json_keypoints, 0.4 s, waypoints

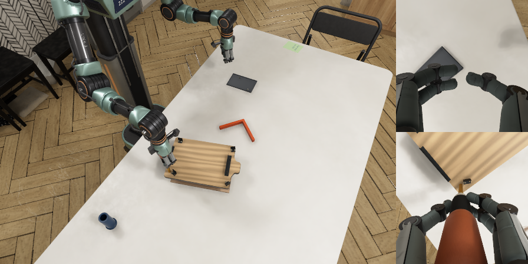R 519 -429 200, 2 -1 -100, 96 -27 2, 18, tips 0 -22 145, 12 14 146, -12 13 146. L 423 254 135, 0 1 -100, -76 66 0, 11, tips 0 14 130, 12 -14 131, -12 -14 131. Base. Camera 909 -742 1088, -32 45 -83, 85 52 -5
{"right": {"points": [516.8, -427.7, 319.6, 500.3, -423.6, 199.3, 537.3, -434.2, 200.0], "thumb": [0.0, -21.8, 144.7], "index": [11.5, 14.5, 146.4], "middle": [-11.5, 13.1, 145.8]}, "left": {"points": [423.1, 252.9, 255.1, 411.2, 263.7, 135.2, 434.6, 243.4, 135.0], "thumb": [0.0, 14.4, 129.8], "index": [11.5, -13.7, 131.0], "middle": [-11.5, -13.7, 130.8]}, "base": [0.0, 0.0, 0.000]}

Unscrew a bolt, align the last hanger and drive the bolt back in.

{"right": {"points": [517.5, -428.4, 319.4, 507.5, -431.8, 199.3, 530.3, -425.0, 199.5], "thumb": [0.0, 9.4, 129.5], "index": [11.5, -10.5, 133.5], "middle": [-11.5, -13.8, 131.8]}, "left": {"points": [423.0, 253.0, 255.0, 411.3, 263.8, 135.1, 434.4, 243.7, 134.9], "index": [11.5, -13.8, 131.0], "middle": [-11.5, -13.1, 131.1]}, "base": [0.0, -0.1, 0.000]}
